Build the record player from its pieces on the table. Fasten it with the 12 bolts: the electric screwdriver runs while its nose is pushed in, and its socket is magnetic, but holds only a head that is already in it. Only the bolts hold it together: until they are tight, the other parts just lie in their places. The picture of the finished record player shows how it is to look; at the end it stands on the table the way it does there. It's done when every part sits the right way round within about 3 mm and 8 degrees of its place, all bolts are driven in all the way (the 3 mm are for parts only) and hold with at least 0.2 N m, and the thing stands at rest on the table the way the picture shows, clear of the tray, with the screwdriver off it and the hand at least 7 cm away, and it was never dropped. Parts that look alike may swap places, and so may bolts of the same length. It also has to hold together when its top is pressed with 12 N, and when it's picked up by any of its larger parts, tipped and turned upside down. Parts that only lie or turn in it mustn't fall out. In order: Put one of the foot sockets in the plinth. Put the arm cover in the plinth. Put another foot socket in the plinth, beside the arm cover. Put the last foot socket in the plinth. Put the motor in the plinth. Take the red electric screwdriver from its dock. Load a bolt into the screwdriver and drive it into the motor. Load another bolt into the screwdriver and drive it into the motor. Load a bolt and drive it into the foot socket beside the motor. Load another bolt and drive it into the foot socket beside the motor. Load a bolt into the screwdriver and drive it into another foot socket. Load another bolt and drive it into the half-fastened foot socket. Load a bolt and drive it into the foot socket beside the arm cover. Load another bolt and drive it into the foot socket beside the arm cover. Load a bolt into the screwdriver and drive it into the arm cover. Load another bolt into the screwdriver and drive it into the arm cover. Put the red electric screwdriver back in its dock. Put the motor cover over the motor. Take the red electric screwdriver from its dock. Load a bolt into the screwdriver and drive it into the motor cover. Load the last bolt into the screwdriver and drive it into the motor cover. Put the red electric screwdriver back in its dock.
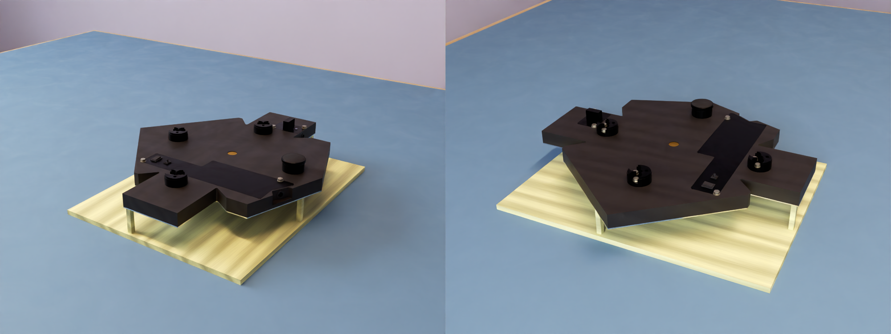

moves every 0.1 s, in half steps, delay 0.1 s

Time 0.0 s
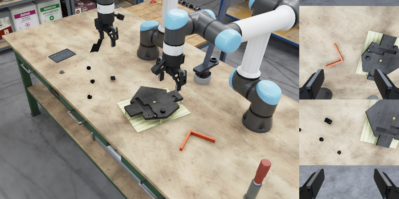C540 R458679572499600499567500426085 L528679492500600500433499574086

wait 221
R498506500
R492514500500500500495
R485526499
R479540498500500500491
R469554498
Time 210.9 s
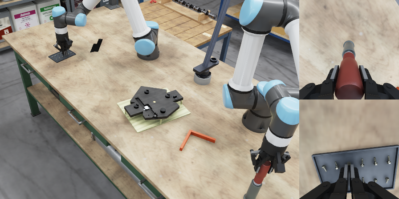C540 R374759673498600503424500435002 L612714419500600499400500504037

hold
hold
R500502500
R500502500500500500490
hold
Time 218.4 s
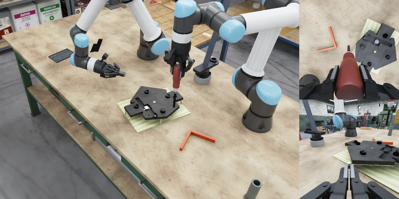C540 R474738592595510469469500405002 L536678515500600499423500564037

L433502579502516502500
L431500582502516502500
L435500579500516500500
L435500581500518502500
L433500581502516502500
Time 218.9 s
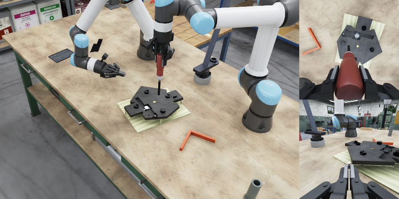C540 R474738592595509469469500405002 L519679537500600499434501575037

L433500581502516502500
L435500581502516500500
L433500581500516500500
L433502581500516502500
L435502581502516502500
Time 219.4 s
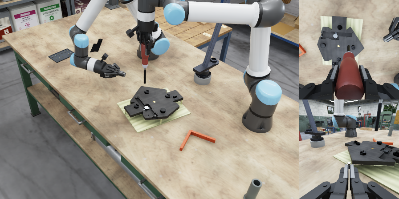C540 R474738592595509469469500405002 L501679560500600499446501584037

L435502581502516502500
L433502581500516500500
L435504579500516500500
L440506574502514500500
L449510560502512502500
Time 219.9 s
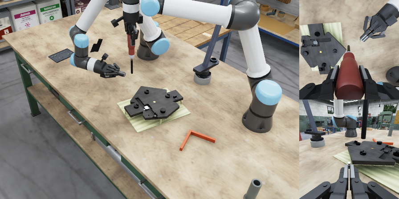C540 R474738592595509469469500405002 L484680582501600499459501591037

L459514547500510502500
L472516530500506502500
L481514518502504500500
L491510506
L498508500
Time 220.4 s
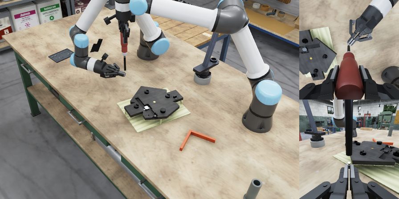C540 R474738592595509469469500405002 L476684591500600501466500594037

hold
L502500500
hold
hold
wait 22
R500500500500500502500 L498498498
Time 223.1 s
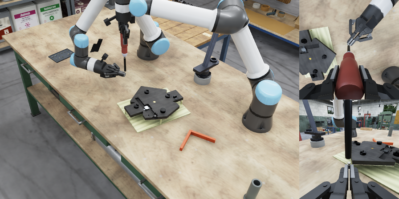C540 R474738592595509469469500405002 L476685591500600501465500594037

R500498500501500506500 L498500498
R498498500504500507500 L498502498
R498498500504500507500 L498504500
R500498500501500506500
hold
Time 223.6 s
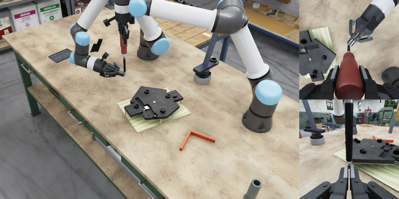C540 R474737592594514470469501405002 L475686591501600501465500594037

hold
L500498500
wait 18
L500500500
hold
L502502502
L502504502
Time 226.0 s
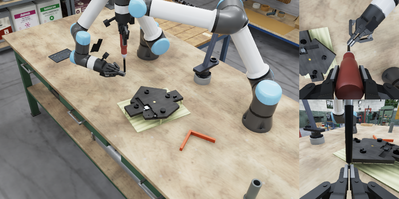C540 R474738592594515470469500405002 L475686591500600501466500594037

L500504500
L500506498
L500508498
L500510500
L500512500
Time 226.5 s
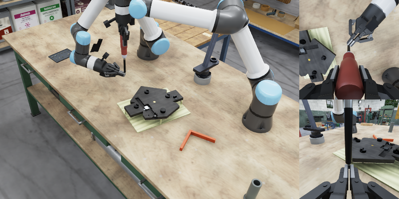C540 R474738592594516470469500405002 L476687591500600501466499594037

L500512500
hold
L498506498
L500500500
L500496500
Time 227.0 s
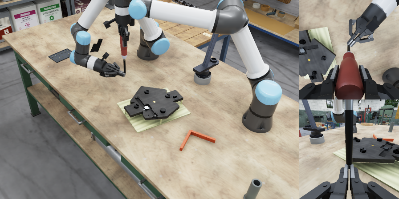C540 R474738592594516469469500405002 L475688591501600501465500594037

L500498500
hold
hold
hold
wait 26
R500500500500500500514
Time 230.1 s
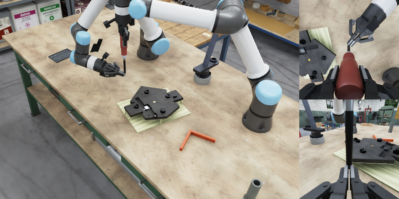C540 R474738592594515470469500405002 L475688591501600501465500594037

R500500500500500500509
hold
hold
hold
R496500501 L500496498
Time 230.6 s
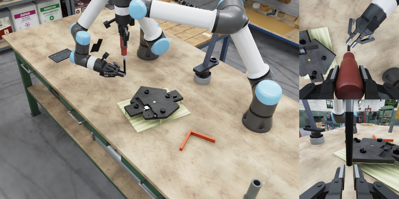C540 R474738592594515470469500405015 L475688591500600501466500594037

R490498502 L501492496
R481498508498496500500 L509490486
R473498516495492503500 L517492476
R459498529489486506500 L527494462
R449498541482478510500 L534496450
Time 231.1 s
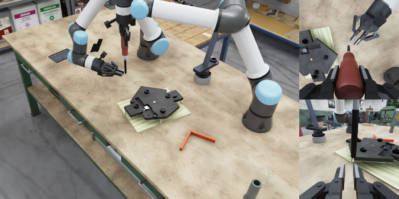C540 R470737594595516472472498404015 L477687588500600501466499594037

R437502552474468514500 L544498438
R429504562467458517500 L552504426500500500500
R425504571463450520500 L557506421
R424506575462448522500 L557508419500500500500
R422510576460446523500 L558506416
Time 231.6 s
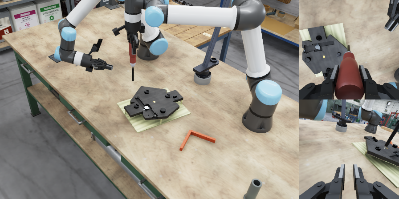C540 R453737609597525496504472404015 L489688571500600501466499594037

R422512576460446523500 L556504417
R421510572460446523500 L555504419
R421508570460446523500 L552506426
R423508569462446524500 L544512438498500500500
R423508569462448524500 L536518447
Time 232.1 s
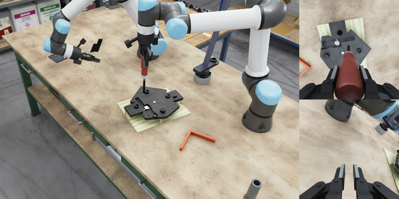C540 R432740629583549526552446434015 L504690549499600502466498594037

R423506571460448525500 L526524460
R421506574460446525500 L517528472
R419506574460446525500 L509530484500500500500
R419508570460446525500 L503526493
R420506568461448527500 L500518498
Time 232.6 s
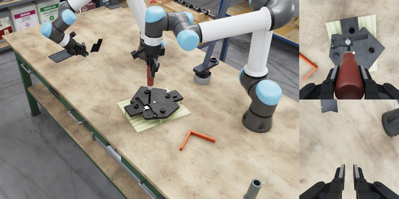C540 R411742649555576535583446488015 L510698539499600501466498594037

R421506570459448527500 L502512500
R419508570459446527500 L500506500
R420510568461448527500
R426510565462452524500
R431514561464454522500
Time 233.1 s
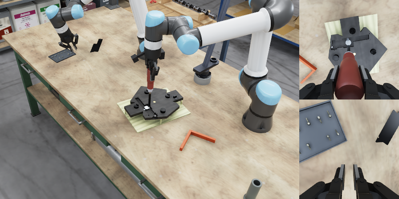C540 R389744667522595521584471545015 L510701538499600501466498594037

R441518551470462521500
R453520538477470517494
R467522525484478512500
R482522512489488508500
R493520506
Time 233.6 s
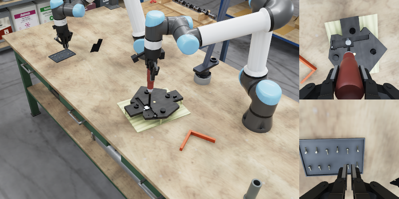C540 R375749679505600500567497574008 L510701538499600501466498594037

R498514502498498502500
R500508500
hold
R500500500
hold
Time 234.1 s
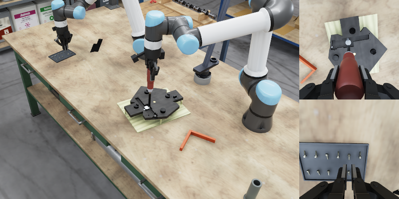C540 R374752680503600498566500575008 L510701538499600501466498594037

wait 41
R500502500
R500506502
R498512502500498500500 L500500500
R496518503500496500500
R496522503500494500500 L498502500
R498520502
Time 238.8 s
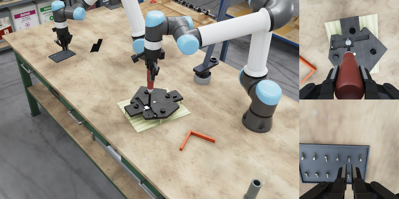C540 R374755680503600498564500576008 L510701538499600501466498594037

R498516502 L500502502
R500510502 L500502502
L500502500
R500502500 L500502500
hold
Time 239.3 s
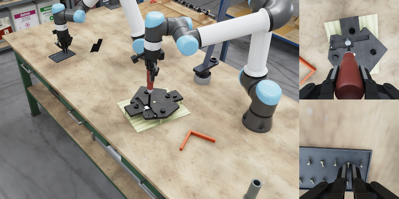C540 R374759681503600498563500578008 L510702539499600501466498594037

L500500500
hold
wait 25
R500500500500500500503
R500500500500500500503
R500500502500500500496 L500500500
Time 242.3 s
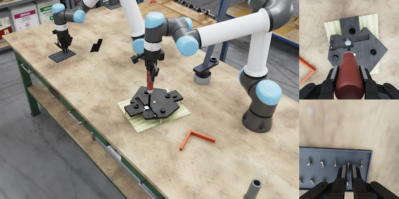C540 R374759681503600498563500578008 L510703539499600501466498594037

L500502500
L500502498
R498500500 L500502500
L500502500
R498500500
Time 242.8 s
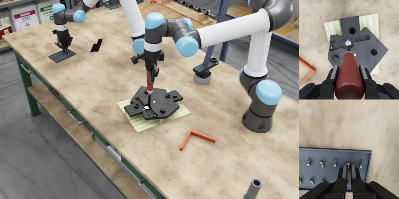C540 R374759681502600498563500578006 L510703538499600501466498594037

hold
hold
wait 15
R500500500500500500494 L500502500
L500504500
L500506500
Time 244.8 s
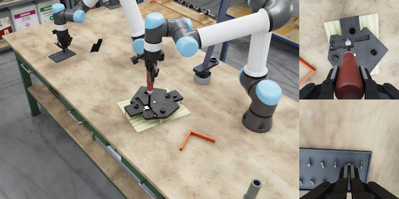C540 R373759681503600498563500578002 L510703538499600501466498594037

L500508500
L500508500
L500510500
hold
L500508500
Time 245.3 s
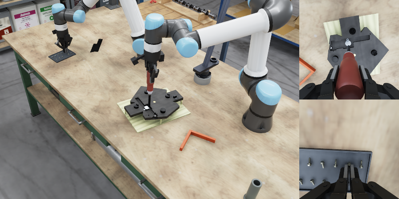C540 R373759681503600498563500578002 L510704538499600501466498594037

L500508500
hold
hold
hold
hold
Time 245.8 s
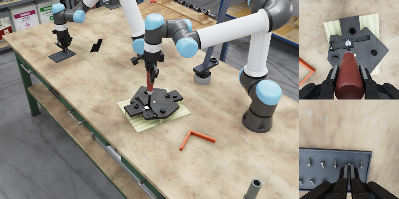C540 R373759681503600498563500578002 L510705538499600501466498594037

hold
hold
hold
hold
hold
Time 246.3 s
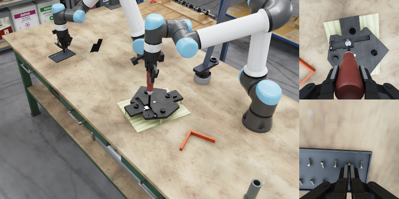C540 R373759681503600498563500578002 L510705538499600501466498594037

hold
hold
hold
hold
hold
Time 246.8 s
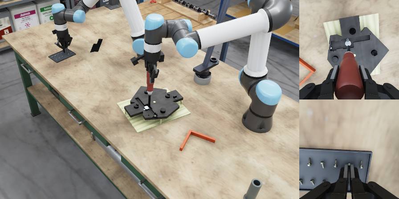C540 R373759681503600498563500578002 L510705538499600501466498594037

hold
R500502500
R500504500500500500507
hold
hold
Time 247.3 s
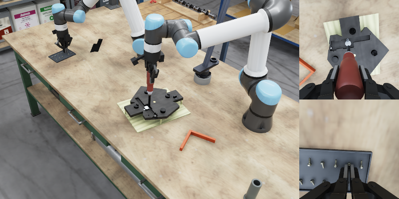C540 R373759681502600498563500578002 L510705538499600501466498594037

L500508502
R500502500500500500490
hold
hold
hold
